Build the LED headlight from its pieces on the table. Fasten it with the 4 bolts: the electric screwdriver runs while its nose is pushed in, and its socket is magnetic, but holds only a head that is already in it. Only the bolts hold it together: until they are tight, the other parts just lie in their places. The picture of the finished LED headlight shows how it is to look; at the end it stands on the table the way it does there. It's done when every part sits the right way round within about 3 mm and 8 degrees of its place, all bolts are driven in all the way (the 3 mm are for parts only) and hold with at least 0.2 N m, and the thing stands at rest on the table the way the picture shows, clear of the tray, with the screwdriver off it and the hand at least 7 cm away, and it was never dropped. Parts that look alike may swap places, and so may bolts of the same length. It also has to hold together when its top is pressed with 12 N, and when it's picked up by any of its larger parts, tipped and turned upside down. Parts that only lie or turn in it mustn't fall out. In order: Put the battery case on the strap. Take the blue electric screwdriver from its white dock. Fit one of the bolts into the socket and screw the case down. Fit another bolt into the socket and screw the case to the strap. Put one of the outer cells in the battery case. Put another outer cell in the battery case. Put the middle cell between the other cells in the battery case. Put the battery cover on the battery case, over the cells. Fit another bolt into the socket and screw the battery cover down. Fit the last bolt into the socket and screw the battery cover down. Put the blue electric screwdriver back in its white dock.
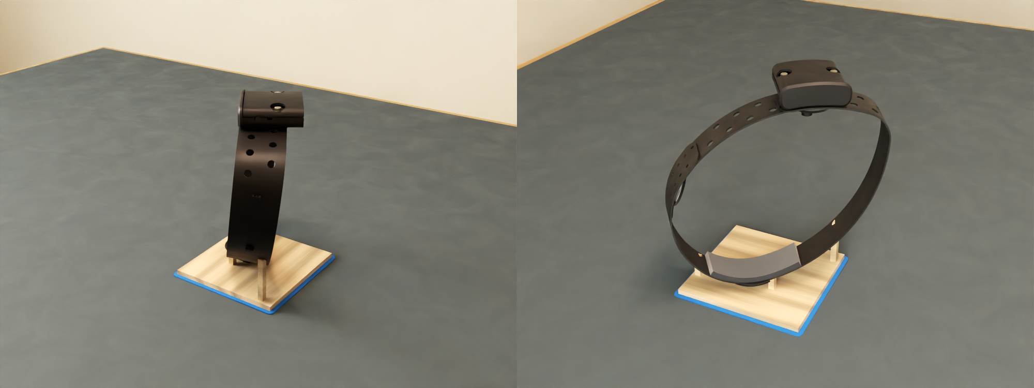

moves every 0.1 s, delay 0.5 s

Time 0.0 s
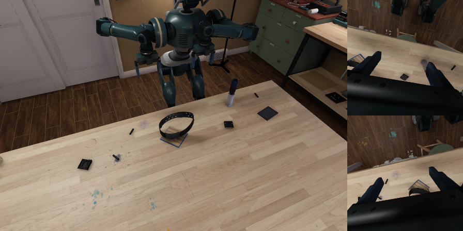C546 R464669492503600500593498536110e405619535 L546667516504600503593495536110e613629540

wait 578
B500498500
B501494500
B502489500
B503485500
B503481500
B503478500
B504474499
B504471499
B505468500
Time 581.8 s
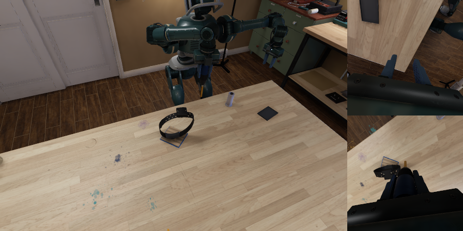C546 R540647458502600499600498503038e481611495 L650677532497600503448495585040e673635603

R539514529500517499500
R540515530500516499500
R540515531500516500500
R540514532500517500500
R539513531500517499500
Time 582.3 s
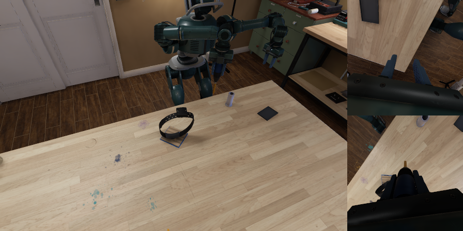C546 R560655475502600498596498473038e493608496 L650677532497600503448495585040e673635603

R537514528500516499500
R533517526500514500500
R524521520500510500500
R512523511500505500500
R503517504500502499500
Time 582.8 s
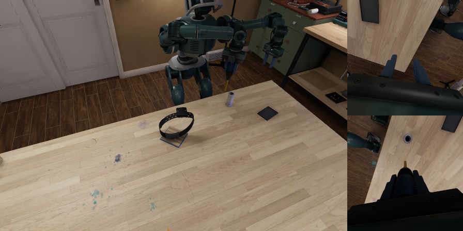C546 R582664492501600497584498445038e511608499 L650677532497600503448495585040e673635603

R500508501
hold
hold
hold
hold
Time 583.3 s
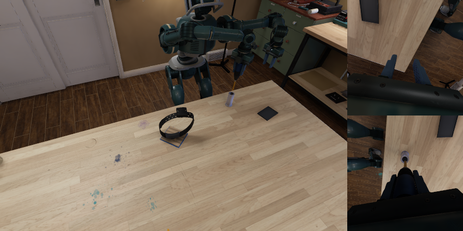C546 R595674502501600497572497431038e521612501 L650677532497600503448495585040e673635603

hold
R499504500
R499511501
R499519501
R499525501
R500529500
R500531500e505511497
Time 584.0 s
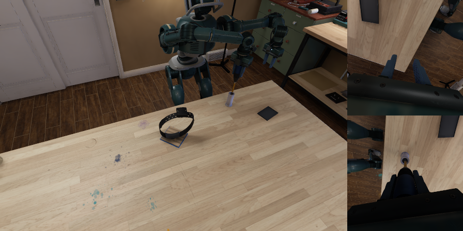C546 R595676502501600497572497431038e521612501 L650677532497600503448495585040e673635603

R500531500
R499528500
R499521500
R500512500
R501507501
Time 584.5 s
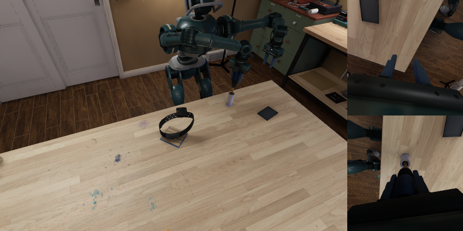C546 R595690502501600497572497431038e522617498 L650677532497600503448495585040e673635603

R500506501
R500504500
hold
hold
hold
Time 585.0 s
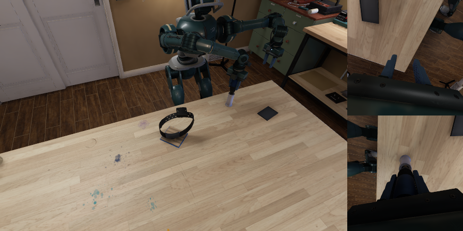C546 R595700502501600497572497431038e524622497 L650677532497600503448495585040e673635603

R500499500500500500520
R500500500
hold
hold
hold
hold
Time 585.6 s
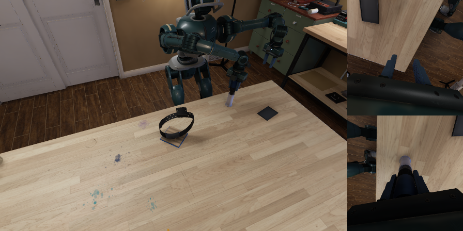C546 R595702502501600497572497431038e524623497 L650677532497600503448495585040e673635603

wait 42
R499493500
R499478500
R500465500
R500457500
R500457500e496480508
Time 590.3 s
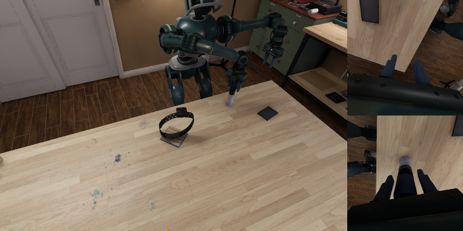C546 R595702502501600497572497431058e524623497 L650677532497600503448495585040e673635603

R500459500
R500469500
R500485500
hold
hold
